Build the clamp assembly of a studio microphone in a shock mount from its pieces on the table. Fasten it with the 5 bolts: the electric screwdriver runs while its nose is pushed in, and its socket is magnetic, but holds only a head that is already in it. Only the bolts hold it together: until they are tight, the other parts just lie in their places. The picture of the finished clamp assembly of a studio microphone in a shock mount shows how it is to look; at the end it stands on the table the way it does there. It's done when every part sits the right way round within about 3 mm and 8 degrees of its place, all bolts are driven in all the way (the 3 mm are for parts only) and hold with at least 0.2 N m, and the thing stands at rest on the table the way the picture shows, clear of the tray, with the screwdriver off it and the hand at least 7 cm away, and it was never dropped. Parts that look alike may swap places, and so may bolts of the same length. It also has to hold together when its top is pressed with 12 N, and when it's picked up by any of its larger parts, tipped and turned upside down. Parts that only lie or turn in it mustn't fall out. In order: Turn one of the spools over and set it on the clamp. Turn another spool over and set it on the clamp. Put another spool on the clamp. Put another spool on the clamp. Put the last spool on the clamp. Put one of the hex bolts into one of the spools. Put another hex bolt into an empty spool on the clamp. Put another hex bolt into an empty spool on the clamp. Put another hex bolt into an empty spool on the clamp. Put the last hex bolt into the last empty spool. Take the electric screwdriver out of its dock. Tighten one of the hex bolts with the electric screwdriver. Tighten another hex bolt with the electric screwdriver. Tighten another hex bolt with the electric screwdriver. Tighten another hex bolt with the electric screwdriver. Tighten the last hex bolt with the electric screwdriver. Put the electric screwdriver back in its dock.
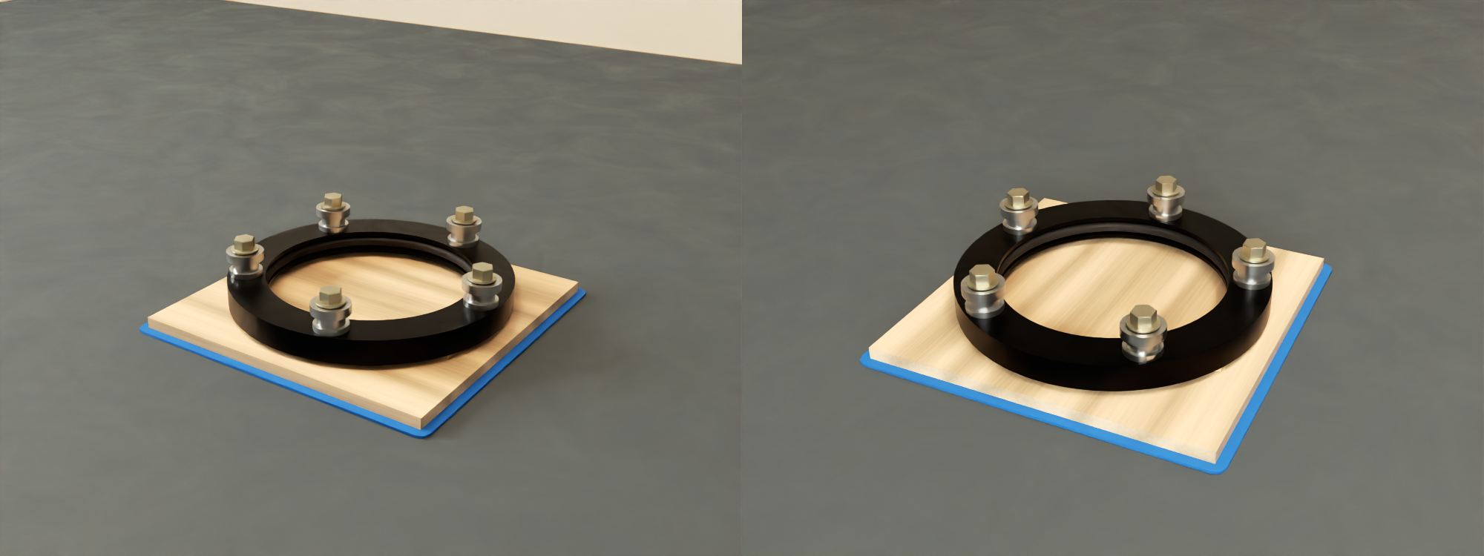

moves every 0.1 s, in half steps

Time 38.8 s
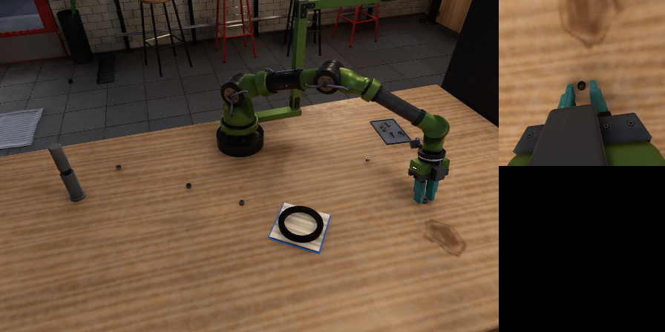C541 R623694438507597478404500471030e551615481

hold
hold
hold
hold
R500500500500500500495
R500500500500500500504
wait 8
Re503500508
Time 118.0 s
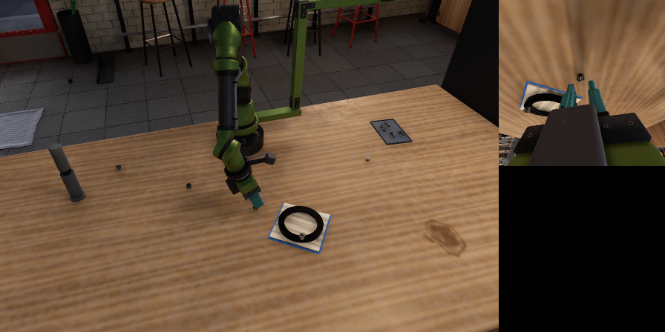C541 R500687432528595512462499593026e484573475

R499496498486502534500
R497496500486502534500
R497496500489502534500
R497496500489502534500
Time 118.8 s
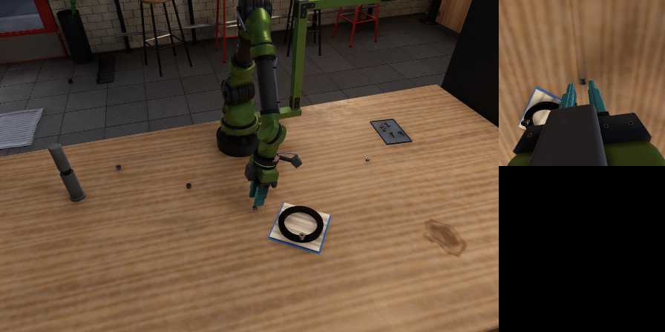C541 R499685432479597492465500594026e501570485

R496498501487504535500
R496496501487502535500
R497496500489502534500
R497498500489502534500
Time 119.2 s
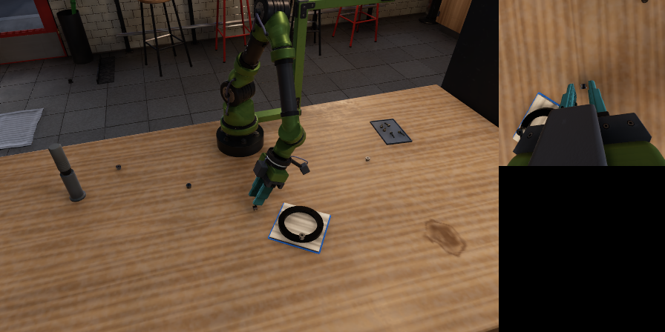C541 R498685432455588484467500594026e512573487

R497500500489504534500
R497504500489504534500
R498504501489502534500
R498504501490500533500
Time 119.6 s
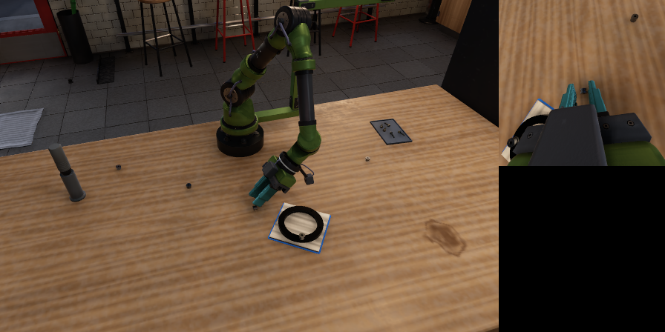C541 R498685432434572478469500595026e526580487

R500504500491502527500
R500508500493502521500
R500510500496500511500
hold
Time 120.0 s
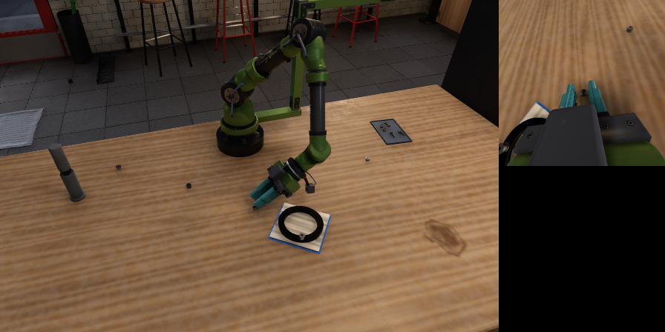C541 R498686432423559476470500595026e535587487

R500502500
hold
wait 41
R499506498501502502500
R499516498501504502500
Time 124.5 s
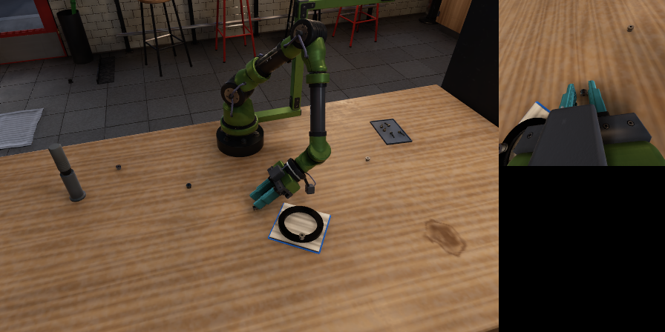C541 R498687431423559476470500595026e536588486

R497522500
R498524501500502500484
R500518500
hold
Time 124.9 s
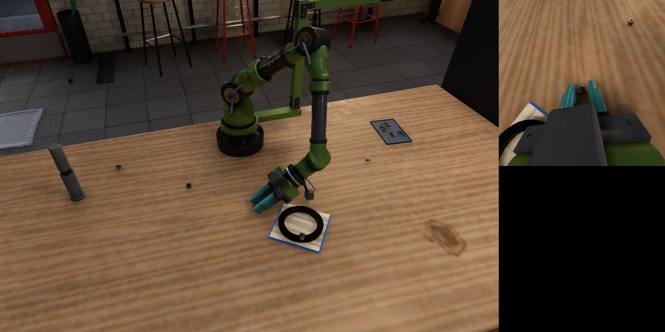C541 R497692431422559478472499596026e538591484

hold
hold
hold
R498500501500500500494
hold
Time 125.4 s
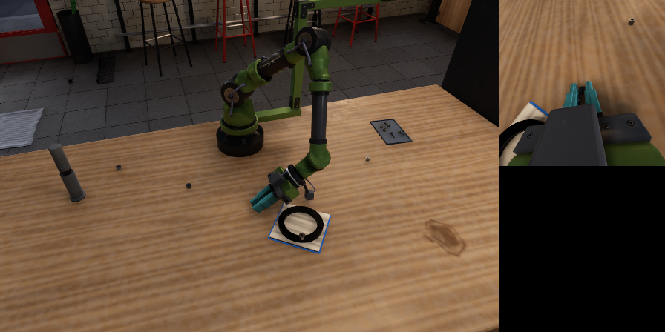C541 R497692431422559477472500596015e538591484

R500500500
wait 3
Re510506510
hold
hold
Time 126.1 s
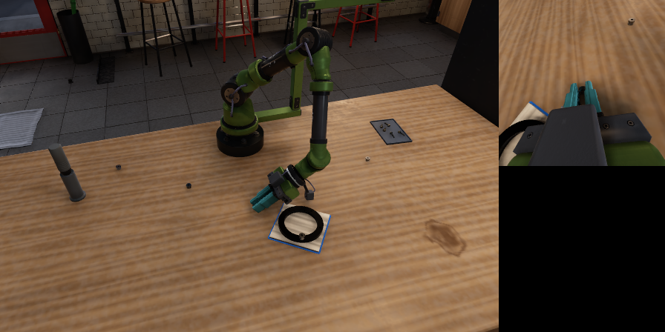C541 R498692431422559477472500596015e539592485

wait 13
R500490500
R500474500
R500466500502500493500
R500468500505500484500
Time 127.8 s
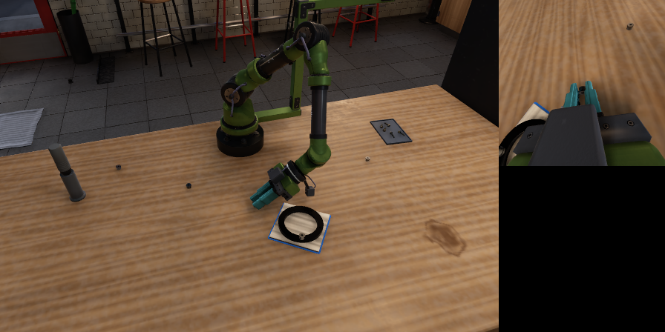C541 R498688431423559477471500596015e536588487

R502472496508502474500
R507472492510502467500
R513476487511502466500
R516484482511502466500
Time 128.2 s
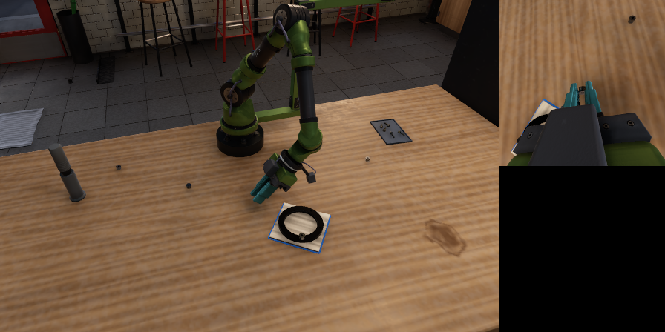C541 R499682430437575482472500596015e522577488

R518490478510502464500
R520494477510502464500
R520496477510502464500
R522498476510502464500
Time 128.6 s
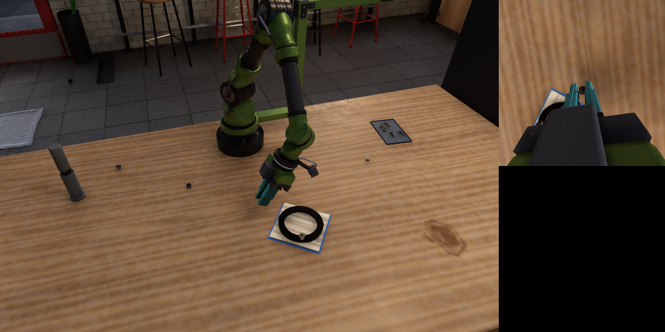C541 R503680426458590490473499596015e512573485

R521498478510502464500
R521498478510502464500
R520498477509502465500
R520498477509502465500
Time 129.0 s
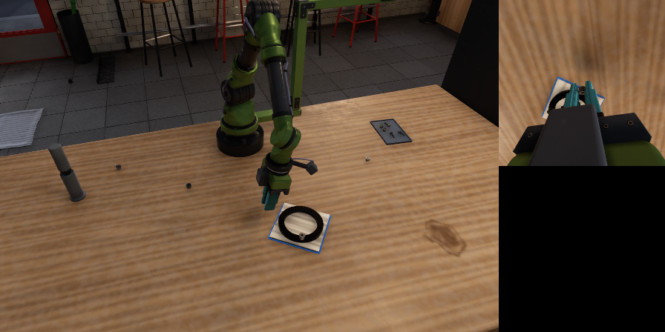C541 R507679421483599497475498597015e504573480

R521498478510500464500
R521498478510500464500
R520500477510502464500
R520504477510502464500
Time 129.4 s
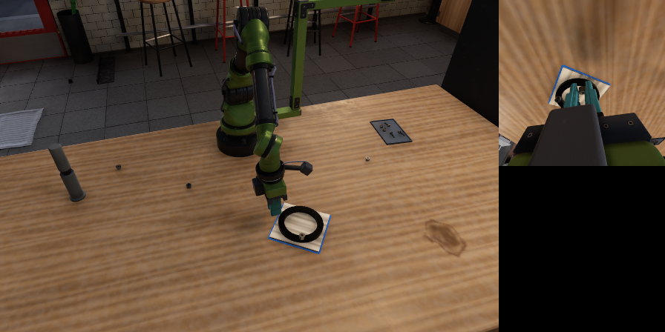C541 R512679415512599506475497597015e498575473

R518512481509500465500
R513518485509500465500
R510522487507502467500
R507526492507502469500
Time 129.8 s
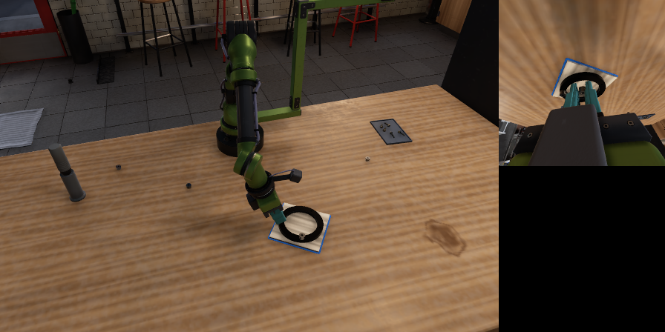C541 R515682412534593512475497597015e491581465

R503528498504500479500
R500530497503500490500
R500522500
hold
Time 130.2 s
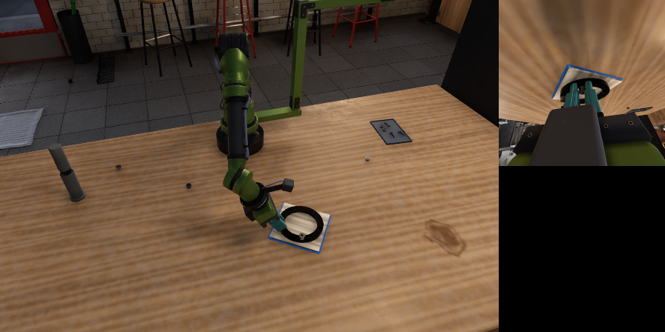C541 R516688411546587515475497597015e487585459

hold
hold
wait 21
R502502499
R502504499
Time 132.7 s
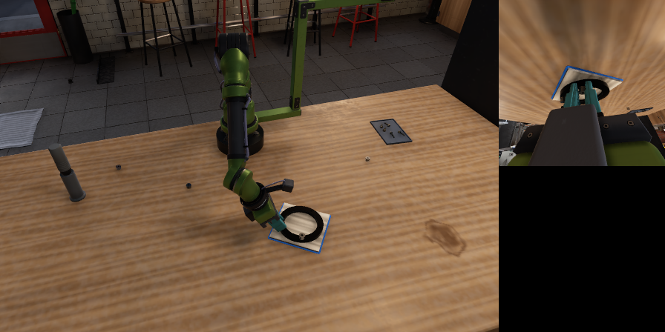C541 R516688411546588515475497597015e487585459

hold
R500502500
R500504500
R500504500500500500515
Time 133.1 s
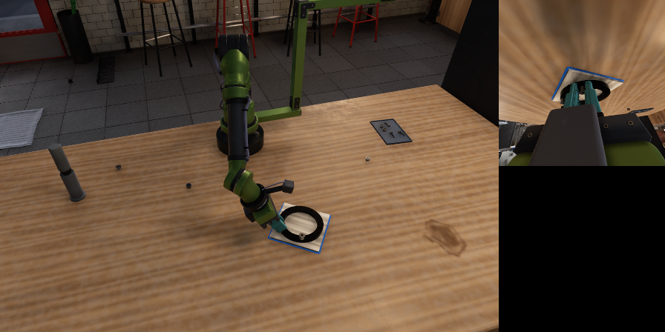C541 R516689411546588515475497597015e487585459

R500502500500500500511
hold
hold
hold
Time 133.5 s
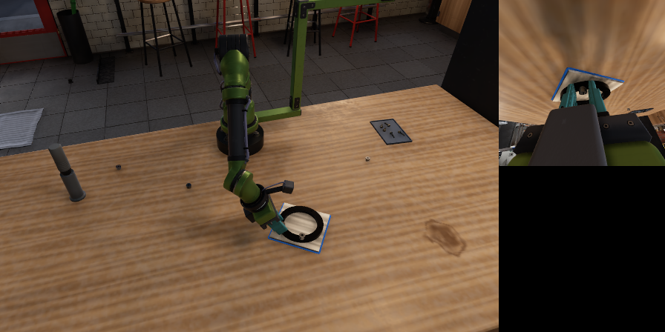C541 R516689411546588515475497597026e487585459

hold
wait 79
R500496500500500500504
R500484500
R497468502500502500500
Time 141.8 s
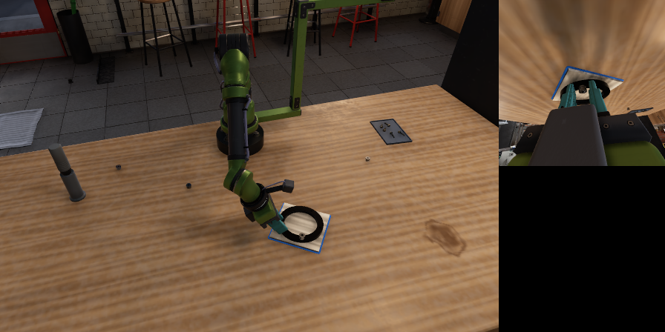C541 R516688411546588515475497597030e487585460

R483456511499506506500
R466452524497510512500
R442460540495516519500
R421474551496522524500
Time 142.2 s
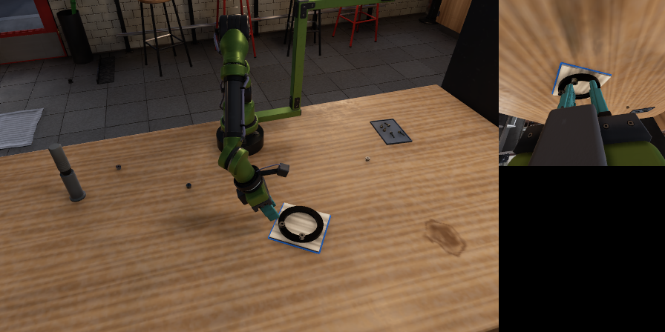C541 R508679416539592509483498598030e488576470

R410486557498524527500
R407492560499526528500
R407492560499526528500
R407490560501524530500
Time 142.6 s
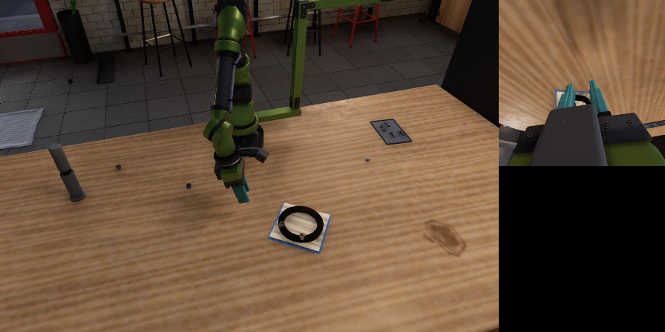C541 R489676429521598501502498600030e487568485

R407490560503524530500
R407492563503524530500
R405494561505524529500
R406496558507524528500
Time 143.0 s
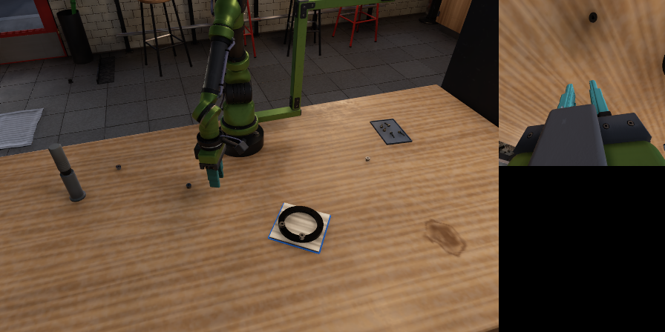C541 R471674440503600500518499598030e485565497

R406500558508524529500
R410506557508524529500
R422516550508522524500
R438526541508518519500
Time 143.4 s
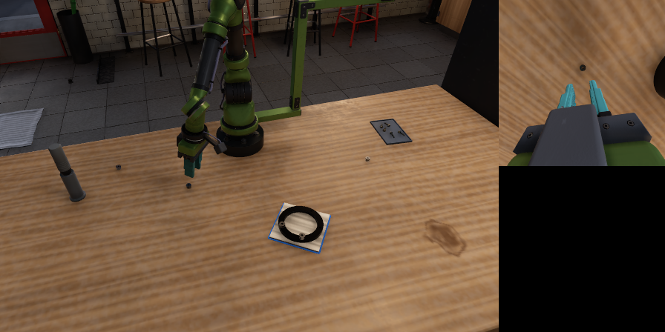C541 R450676454482598507537500593030e484564499

R463532524505510514500
R486534511
R497522502
hold
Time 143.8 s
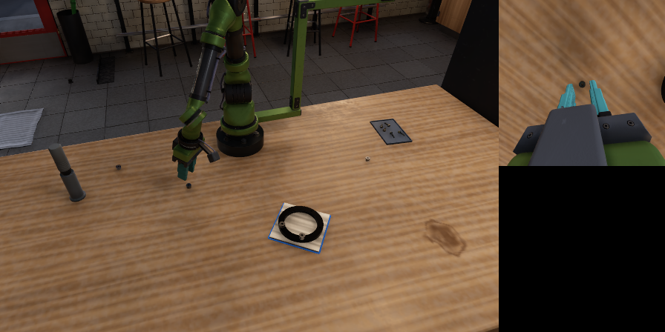C541 R446682457477597511541500591030e484566493

hold
hold
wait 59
R500506500
R499518498
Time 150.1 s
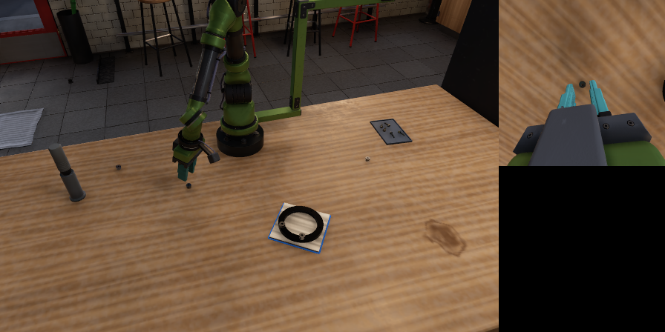C541 R446683457477597510541500591030e484566493

R499532498501500502500
R499540498
R502540499
R500536500
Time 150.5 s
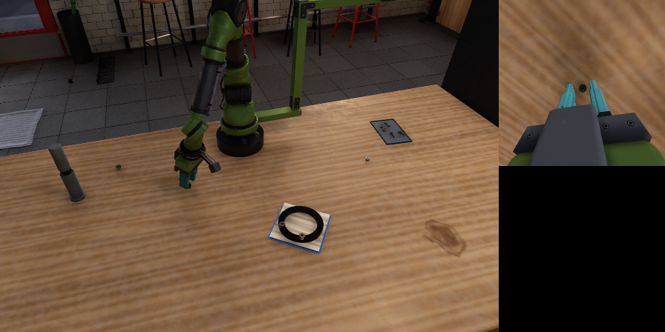C541 R446691457476597511541500591030e484569484

R500526500500500500479
R500512500
hold
hold
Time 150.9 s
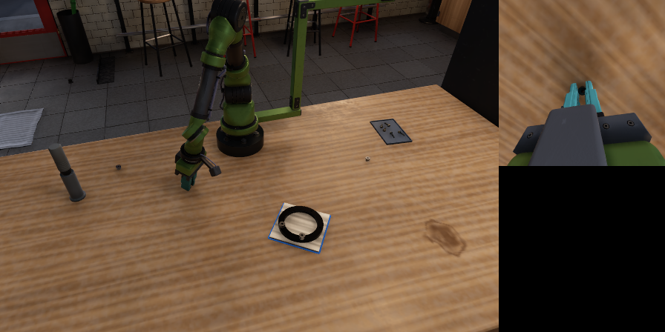C541 R446693457476597511541500591015e484571480

hold
hold
R500500500500500500494
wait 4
Re517504492
hold
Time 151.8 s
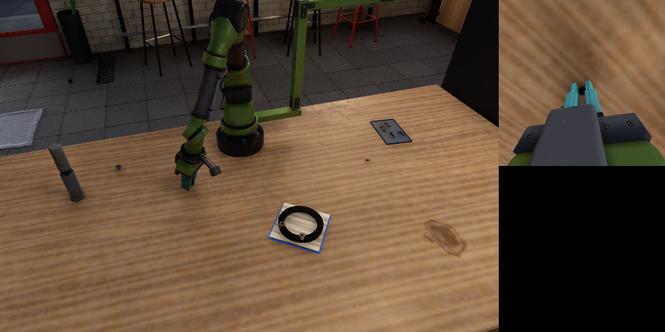C541 R446694457476597511541500591015e486571479

hold
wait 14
R500498500
R500486500
R502472499
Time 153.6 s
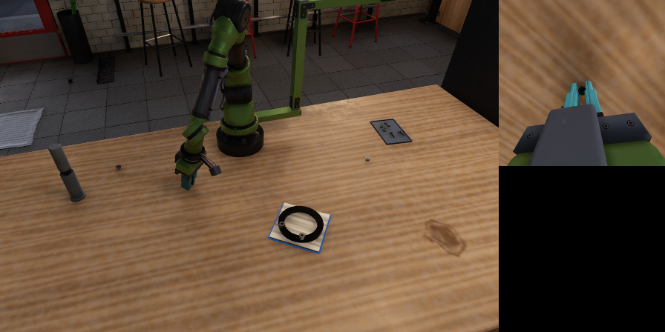C541 R446693457476597511541500591015e486570480

R512458493500494500500
R526452488500488500500
R550458479500478500500
R573472471500470500500
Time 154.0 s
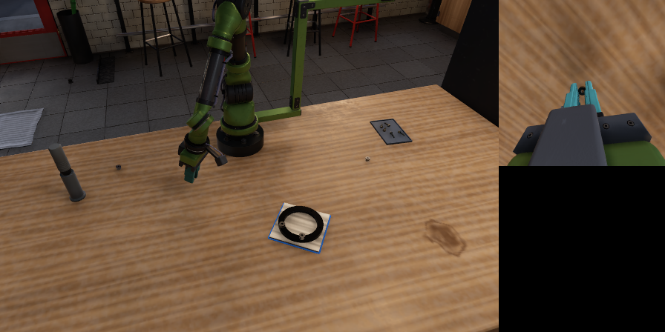C541 R451683454475597508533500594015e488566491

R587484468501464502500
R590490466502462499500
R591492464502464499500
R594494465500464500500
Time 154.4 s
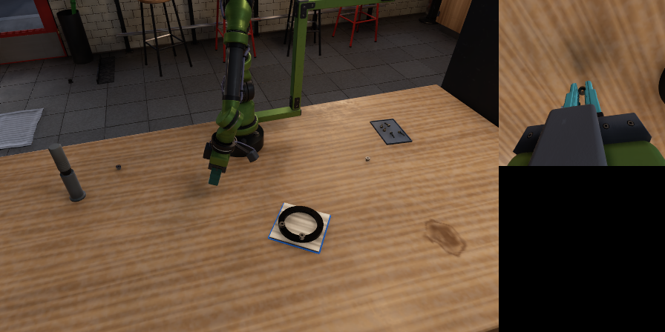C541 R471680447473596502506499600015e491565495

R594498465500462500500
R593500463499462498500
R590498460499464498500
R588496460500464500500
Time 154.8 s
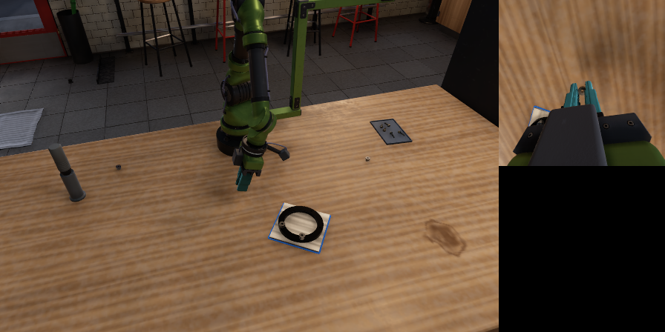C541 R488680440473596495482500598015e497567493

R587494462502464499500
R586496464502464499500
R587502462499464498500
R584508465499464498500
